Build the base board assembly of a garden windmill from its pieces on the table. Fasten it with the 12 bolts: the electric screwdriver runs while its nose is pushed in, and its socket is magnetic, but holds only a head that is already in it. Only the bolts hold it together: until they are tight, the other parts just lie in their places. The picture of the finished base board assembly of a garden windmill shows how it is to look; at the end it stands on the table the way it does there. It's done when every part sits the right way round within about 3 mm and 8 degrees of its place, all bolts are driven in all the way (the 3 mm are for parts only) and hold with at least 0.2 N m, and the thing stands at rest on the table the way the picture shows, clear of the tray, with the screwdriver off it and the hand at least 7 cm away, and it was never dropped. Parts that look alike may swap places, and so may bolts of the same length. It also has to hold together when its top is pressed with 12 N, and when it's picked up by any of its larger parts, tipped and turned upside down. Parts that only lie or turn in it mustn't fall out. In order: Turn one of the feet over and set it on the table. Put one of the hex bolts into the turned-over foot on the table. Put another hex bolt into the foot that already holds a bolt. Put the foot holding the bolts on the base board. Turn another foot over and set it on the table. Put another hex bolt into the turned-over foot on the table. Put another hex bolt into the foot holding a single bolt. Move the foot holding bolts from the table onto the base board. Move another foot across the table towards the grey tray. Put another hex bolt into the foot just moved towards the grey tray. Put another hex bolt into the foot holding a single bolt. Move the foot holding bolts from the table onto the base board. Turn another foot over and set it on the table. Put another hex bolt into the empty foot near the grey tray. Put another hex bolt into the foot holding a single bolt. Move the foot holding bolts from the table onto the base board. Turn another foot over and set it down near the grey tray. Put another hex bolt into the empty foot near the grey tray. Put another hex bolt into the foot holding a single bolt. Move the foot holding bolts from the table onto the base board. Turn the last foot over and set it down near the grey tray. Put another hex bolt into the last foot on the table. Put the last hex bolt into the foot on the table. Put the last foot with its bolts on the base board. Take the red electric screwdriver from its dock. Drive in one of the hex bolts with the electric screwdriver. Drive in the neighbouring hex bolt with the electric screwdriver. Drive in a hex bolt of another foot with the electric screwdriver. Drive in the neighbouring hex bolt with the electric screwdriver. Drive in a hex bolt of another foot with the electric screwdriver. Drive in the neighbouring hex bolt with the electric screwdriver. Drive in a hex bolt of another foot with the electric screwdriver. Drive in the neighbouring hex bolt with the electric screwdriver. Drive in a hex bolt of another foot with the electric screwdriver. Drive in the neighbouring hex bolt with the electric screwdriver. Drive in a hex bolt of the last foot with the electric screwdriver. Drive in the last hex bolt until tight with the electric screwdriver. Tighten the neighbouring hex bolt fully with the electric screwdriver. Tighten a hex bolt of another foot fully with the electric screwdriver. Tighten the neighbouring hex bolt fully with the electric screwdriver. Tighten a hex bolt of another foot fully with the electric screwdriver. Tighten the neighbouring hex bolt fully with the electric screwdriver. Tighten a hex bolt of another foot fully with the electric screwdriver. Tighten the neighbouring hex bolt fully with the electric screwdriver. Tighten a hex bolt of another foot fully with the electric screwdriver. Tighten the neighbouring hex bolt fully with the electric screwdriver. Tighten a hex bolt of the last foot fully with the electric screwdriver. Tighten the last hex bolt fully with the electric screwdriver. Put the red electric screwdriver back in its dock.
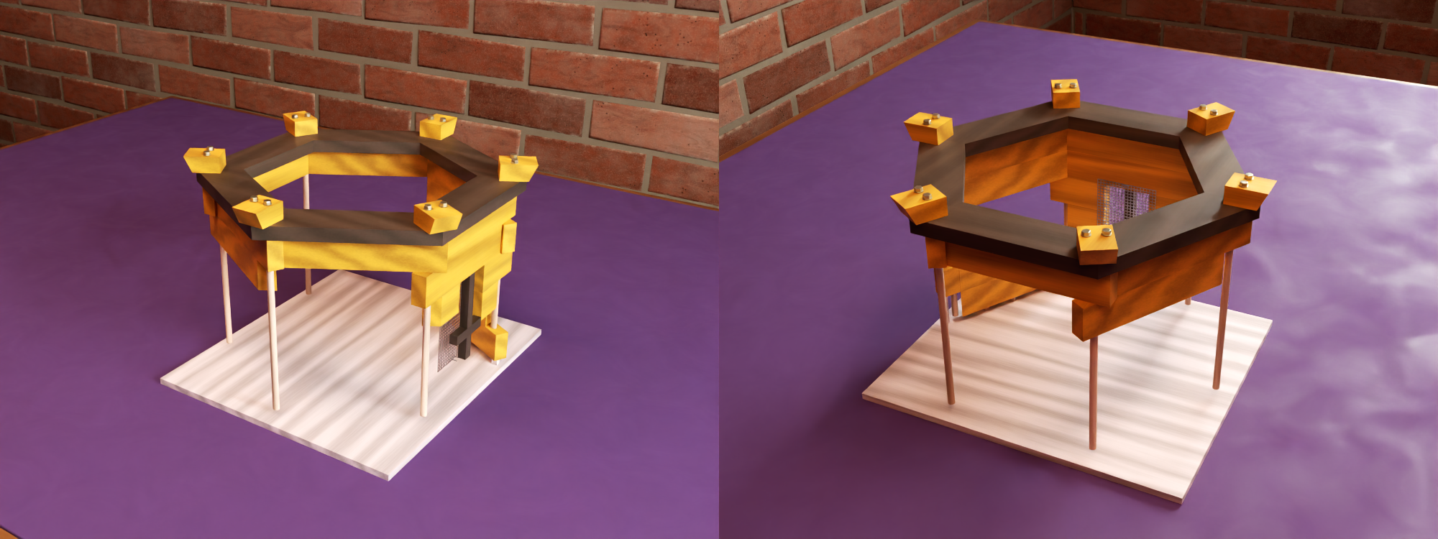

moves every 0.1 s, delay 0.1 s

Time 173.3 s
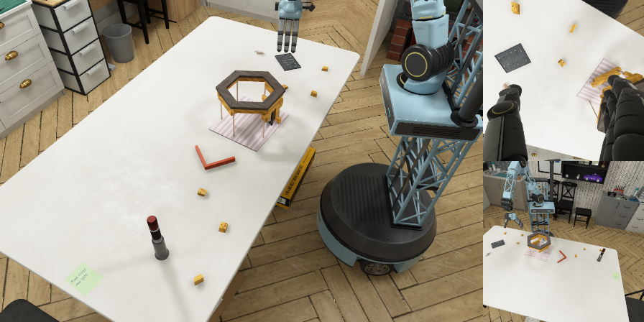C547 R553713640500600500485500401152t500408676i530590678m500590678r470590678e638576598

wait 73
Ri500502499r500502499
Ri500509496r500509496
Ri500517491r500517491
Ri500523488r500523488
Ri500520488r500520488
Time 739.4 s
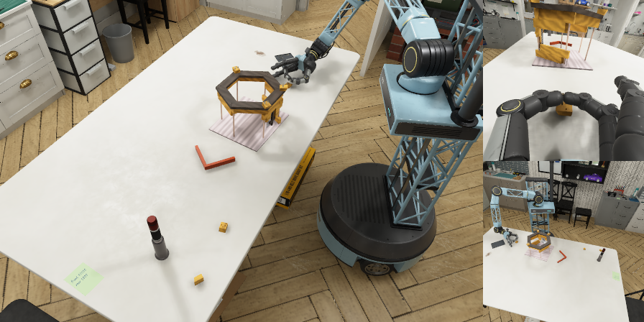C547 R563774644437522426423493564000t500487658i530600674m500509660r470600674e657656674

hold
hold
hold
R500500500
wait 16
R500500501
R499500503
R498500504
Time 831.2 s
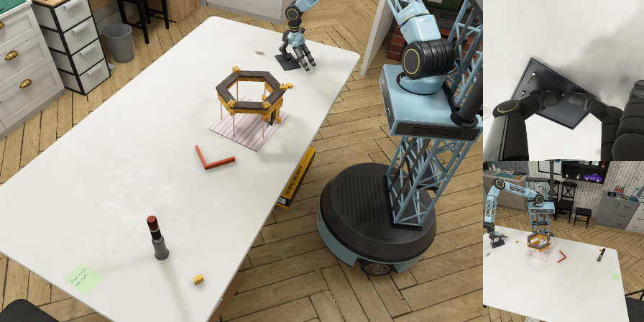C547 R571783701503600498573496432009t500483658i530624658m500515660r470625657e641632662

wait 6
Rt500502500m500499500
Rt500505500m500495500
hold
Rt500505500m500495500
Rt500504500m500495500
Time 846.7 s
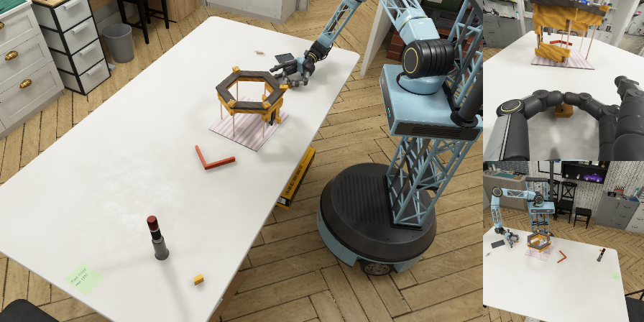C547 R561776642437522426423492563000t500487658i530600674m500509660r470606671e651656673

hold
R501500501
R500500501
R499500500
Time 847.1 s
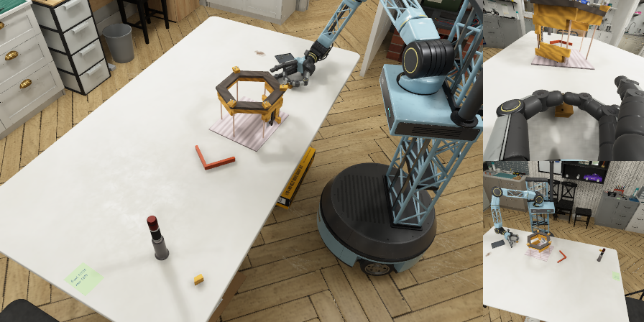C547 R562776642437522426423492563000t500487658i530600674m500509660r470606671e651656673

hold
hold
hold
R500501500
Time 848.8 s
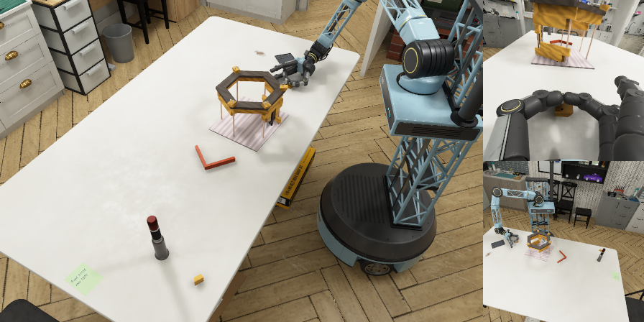C547 R562776642437522426423492563000t500487658i530600674m500509660r470606671e651656673

hold
Rt500499500
Rt500497500i500507496m500503500r500505496
Rt500496500i500515491m500505500r500508495
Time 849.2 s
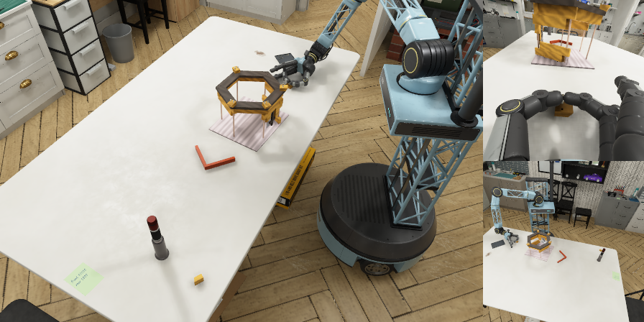C547 R562776642437522426423492563001t500486658i530600674m500510660r470606672e651656673

Rt500497500i500516490r500514489
Ri500515490
Ri500511492r500509493
Ri500507494r500507495
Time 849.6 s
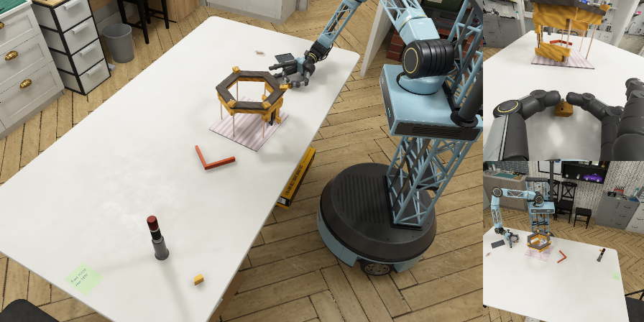C547 R562776642437522426423492563008t500483658i530617664m500515660r470613667e651656673

hold
Ri500503497r500505496
Ri500505496r500506494
hold
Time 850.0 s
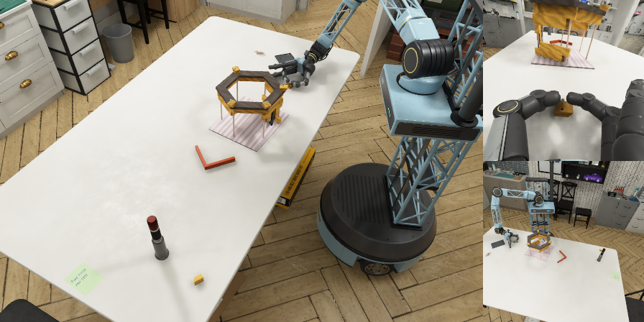C547 R562776642437522426423492563009t500483658i530621661m500515660r470619662e651656673

Ri500503497r500504496
Rr500503497
Rr500503497
hold
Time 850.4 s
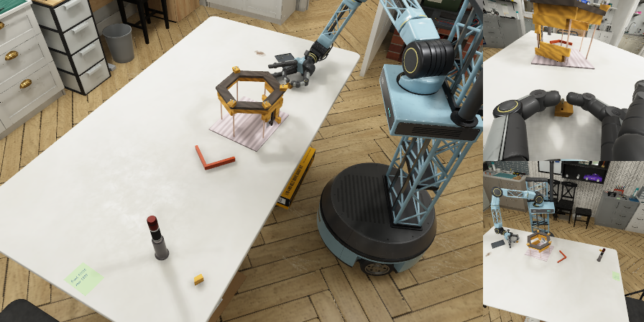C547 R562776642437522426423492563009t500483658i530624657m500515660r470619662e651656673

Rr500503497
Rr500503497
Rr500503497
Rr500503497
Rr500505496
hold
Rr500505496
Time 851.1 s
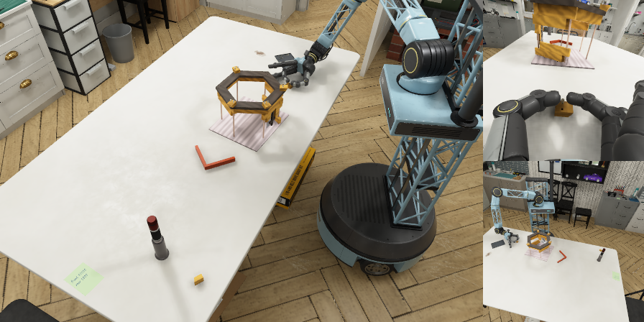C547 R562776642437522426423492563009t500483658i530625657m500515660r470617663e651656673

Rr500505496
Rr500504496
hold
Rr500504496
Rr500503497
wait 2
Rr500503497
hold
Rr500503497
Rr500503497
Rr500503497
Rr500503497
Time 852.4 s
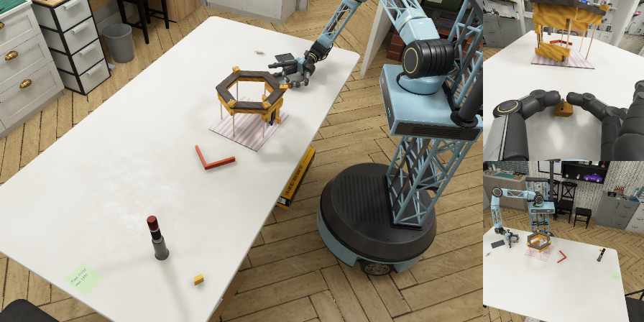C547 R562776642437522426423492563009t500483658i530625657m500515660r470618663e651656673

Rr500503497
hold
Rr500505496
R499496502r500506495
R499490505
R499487513503495498500r500505496
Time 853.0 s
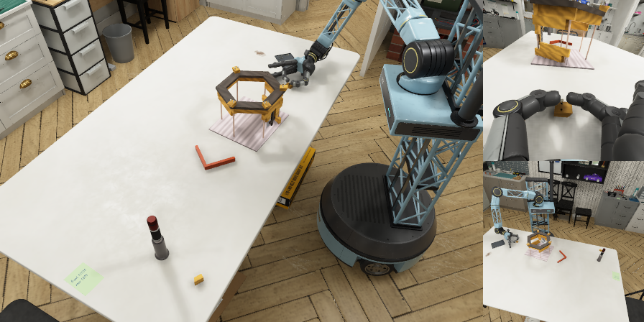C547 R561775643437522426423492563009t500483658i530625657m500515660r470619662e651656673

R499488522505489496500r500505496
R498491530509483494500r500505496
R498493533511478493500r500503497
R498495533514475493500
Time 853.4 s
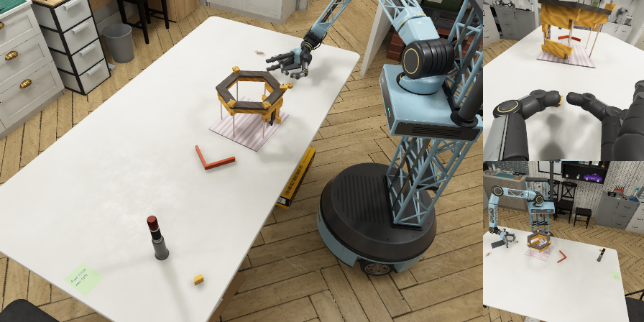C547 R562771653452533419413492548009t500483658i530625657m500515660r470623659e644650670

R498496531515473494500
R499496529516472496500
R498497528517472497500
R498498526517472499500
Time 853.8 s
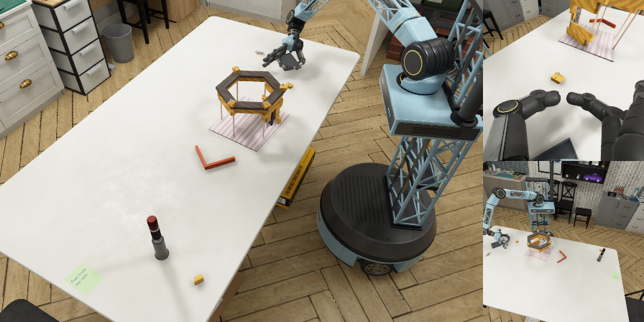C547 R563770666487554417401493511009t500483658i530625657m500515660r470624657e627649664

R499498524517472500500
R499497523517472502500
R498497522517472504500
R499498522517471506500
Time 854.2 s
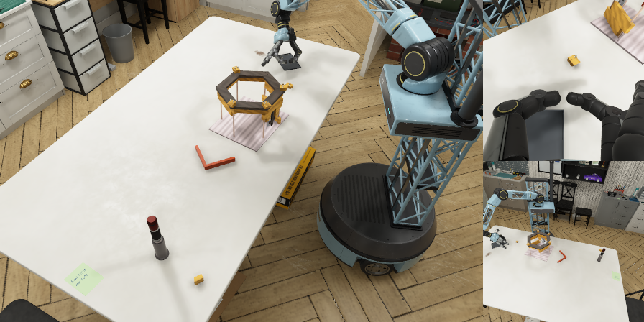C547 R563769676516572432405493471009t500483658i530625657m500515660r470624657e614648657

R499499522516471507500
R499498522515472508500
R500499522514472510500
R501498523513472512500
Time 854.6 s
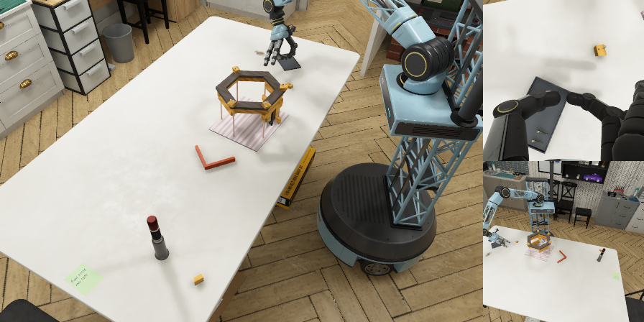C547 R563769686529586459425494434009t500483658i530625657m500515660r470624657e609640651

R502499523512472513500
R502499525510472514500
R503499527509472515500
R504500530507473516500
